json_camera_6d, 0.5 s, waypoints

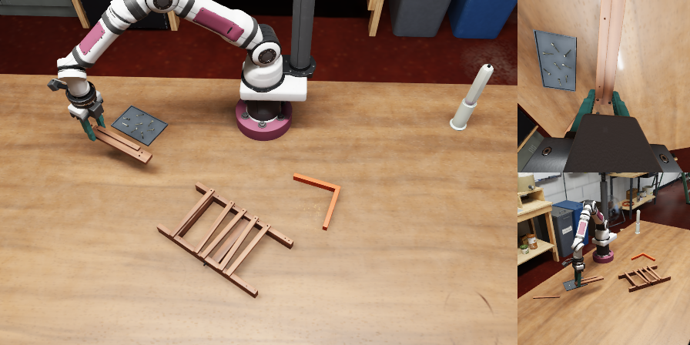R -447 -114 1261, -7 50 86, -47 74 -47, 31. Camera 1084, -3 -55 -84
{"arm": {"position": [-0.447, -0.114, 1.261], "rotation": [0.878, 0.443, -0.184, -0.474, 0.744, -0.471], "gripper": 0.031}}

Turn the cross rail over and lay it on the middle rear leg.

{"arm": {"position": [-0.446, -0.156, 1.210], "rotation": [0.684, 0.674, 0.279, -0.535, 0.724, -0.435], "gripper": 0.028}}
